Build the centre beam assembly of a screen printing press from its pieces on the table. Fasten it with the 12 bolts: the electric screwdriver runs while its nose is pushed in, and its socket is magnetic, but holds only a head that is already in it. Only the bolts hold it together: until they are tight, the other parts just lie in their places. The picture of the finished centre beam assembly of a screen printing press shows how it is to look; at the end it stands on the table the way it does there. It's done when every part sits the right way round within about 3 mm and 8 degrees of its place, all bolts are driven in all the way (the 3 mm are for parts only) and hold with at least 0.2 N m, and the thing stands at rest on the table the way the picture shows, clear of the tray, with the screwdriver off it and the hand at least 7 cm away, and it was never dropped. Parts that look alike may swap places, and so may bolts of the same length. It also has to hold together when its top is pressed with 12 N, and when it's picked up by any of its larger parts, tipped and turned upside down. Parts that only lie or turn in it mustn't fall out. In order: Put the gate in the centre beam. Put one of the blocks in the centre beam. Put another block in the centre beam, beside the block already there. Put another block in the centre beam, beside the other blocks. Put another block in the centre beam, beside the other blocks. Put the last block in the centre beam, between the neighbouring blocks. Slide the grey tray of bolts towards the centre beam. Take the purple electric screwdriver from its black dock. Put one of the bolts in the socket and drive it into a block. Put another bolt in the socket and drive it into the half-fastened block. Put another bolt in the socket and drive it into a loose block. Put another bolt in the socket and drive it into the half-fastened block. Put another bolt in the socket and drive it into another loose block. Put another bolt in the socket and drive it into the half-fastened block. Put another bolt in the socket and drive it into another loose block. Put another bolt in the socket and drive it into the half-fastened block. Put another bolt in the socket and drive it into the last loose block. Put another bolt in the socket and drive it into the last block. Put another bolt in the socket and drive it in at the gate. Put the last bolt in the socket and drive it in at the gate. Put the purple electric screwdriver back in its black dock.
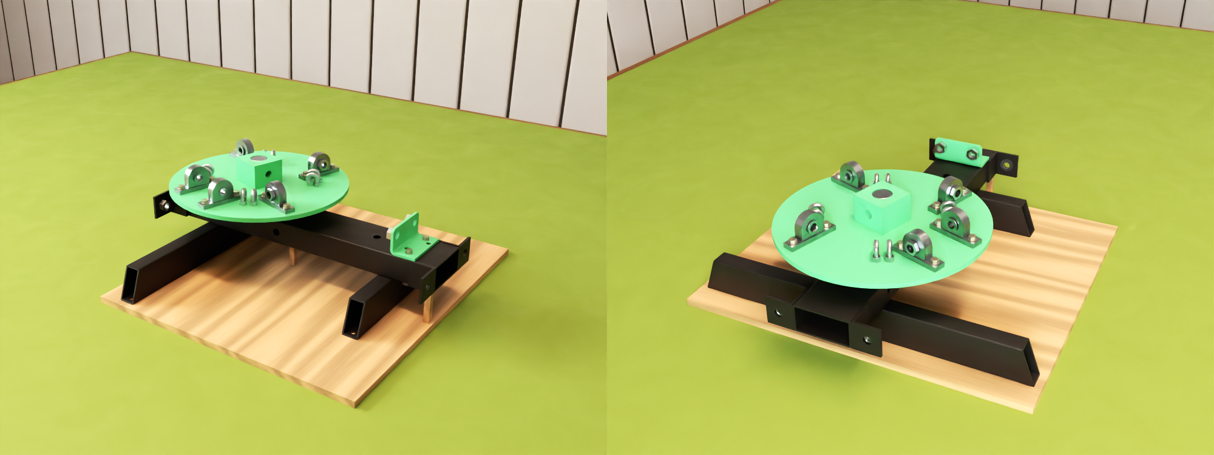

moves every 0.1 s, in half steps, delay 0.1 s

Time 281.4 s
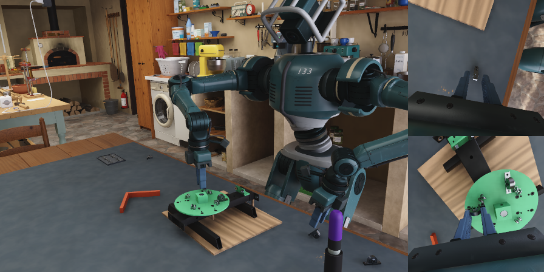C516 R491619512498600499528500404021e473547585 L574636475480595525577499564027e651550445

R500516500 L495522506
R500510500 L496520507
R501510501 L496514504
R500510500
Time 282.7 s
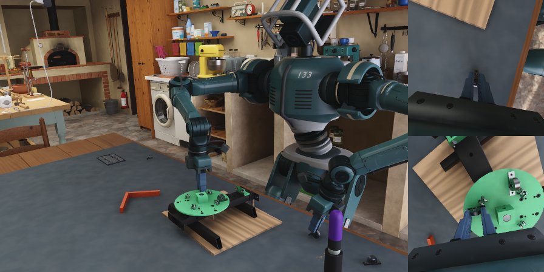C516 R491623512497600499528500404021e474548584 L573641476480595525577499564010e647552443

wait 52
R500504500500500500514
R500504500500500500508
hold
hold
R500496500 L501498499
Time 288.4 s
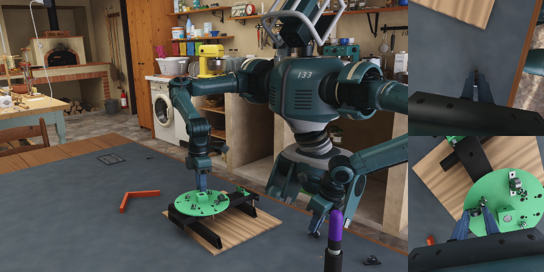C516 R491623512497600499528500404029e474549584 L573641476480595525577499564010e647552443

R500494500 L503492497
R500486500 L504482496500498500500
R500476500 L504470493
R501462499500500500504 L502456491504492498500
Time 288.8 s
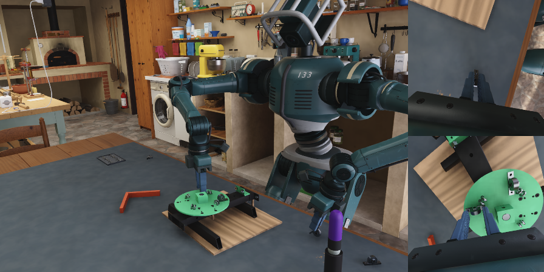C516 R491621512497600499528500404029e474548584 L574639475480595525576499565010e649552443

R503452500499500499500 L498446493508482497500
R504450498491496495497 L491442498514468494500
R507452498485492489500 L478440504521452492500
R511456497478488483500 L465442509528438487500
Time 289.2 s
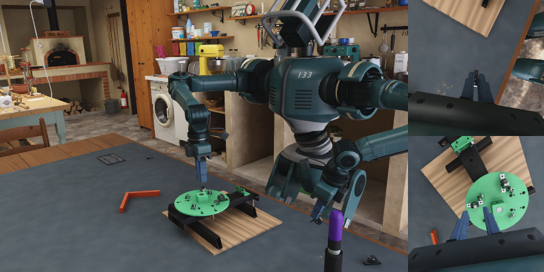C516 R492612512500600495530495405030e473544586 L573627474478593528564492577010e654549446

R515458495471486479500 L462444512533430484500
R517462494463484475500 L457444515536426484500
R518462495459482474500 L454446518537426483500
R517462494456482474500 L450454519539428478500e471486487
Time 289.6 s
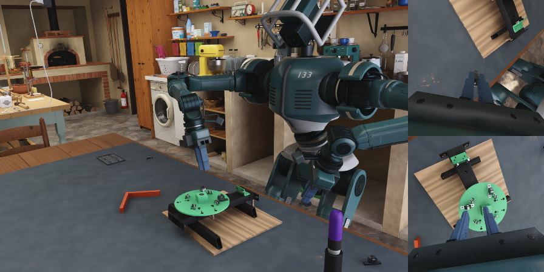C516 R495602511517595474537469413030e471545598 L565615478471588537517466593010e653548445

R517462494455482475500 L444464519540430477500
R517460494454482477500 L437474521544430475500
R517462496454484477500 L434484521546430474500e447494484
R517464494458486481500e508536545 L432486521544432473500
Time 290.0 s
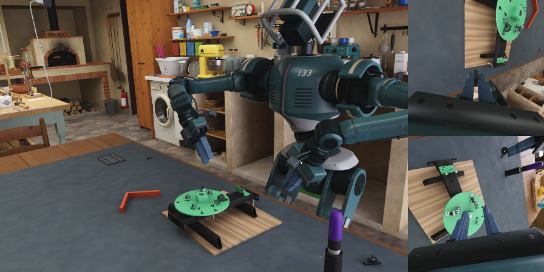C516 R498594510537577449539437433030e471551612 L552608482464581547465442573010e645546442

R518474489463490485500 L429486524545434471500e440494486
R521488484473492488500e505536513 L430486526547436470500
R522496479480496492500 L433484523548438468500e440488491
R522514479491496495500 L436488523551440465500
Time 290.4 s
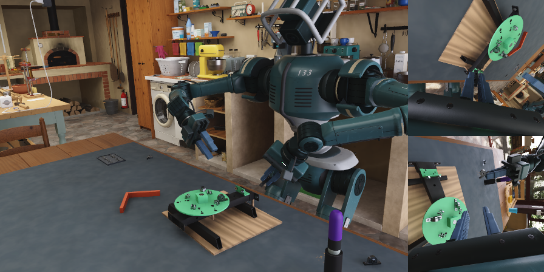C516 R502589508548559435536419453030e473557618 L537605487457573554427437526010e632545439

R519512479496498499500 L432482521551440465500
R513518485 L433490523551444462500
R508508491 L432486521552446461500
R504504496 L436486523551450462500
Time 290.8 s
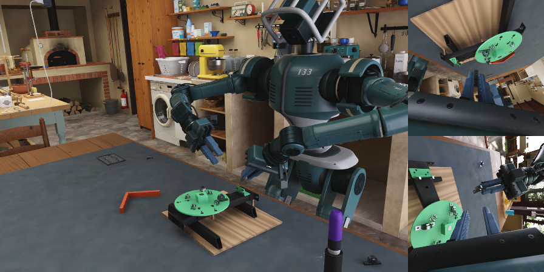C516 R506591504550556434535417457030e473560615 L523602492451564560413460472010e620545438

L446490518544456467500
L458492513534468474500
L472494510525478482500
L483496506515488489500
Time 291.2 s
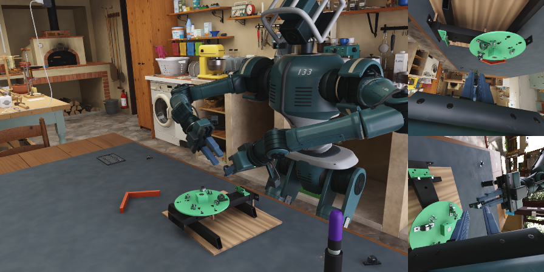C516 R506592504550556434535417456030e473560615 L512600495448557563420492441010e610545439

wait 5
L500500500
hold
hold
hold
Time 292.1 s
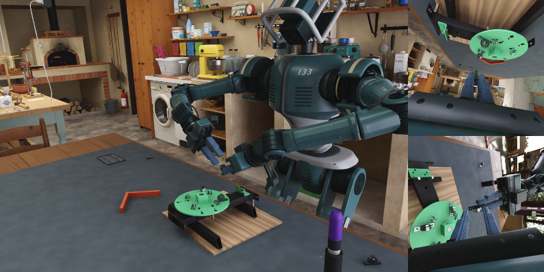C516 R506592504550556434535417456030e473560615 L511599496447556564422497438010e608546439

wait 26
R501502499
R504504496500502500500
R508508491
R512510487497502500500
R515514484
